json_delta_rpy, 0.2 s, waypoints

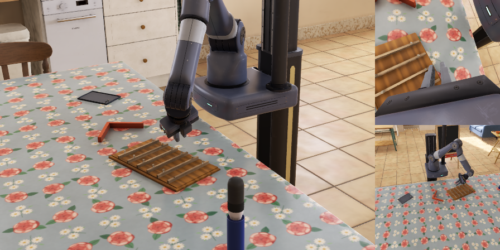R 358 229 64, -25 -54 -80, -94 -5 33, 16. Base. Camera 1001 1652 773, -39 -83 -40, -90 44 -3

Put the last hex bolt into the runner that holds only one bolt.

{"arm": {"position": {"x": 8.4, "y": -50.0, "z": 0.7}, "rotation": {"roll": 4.0, "pitch": 5.8, "yaw": -8.4}}}
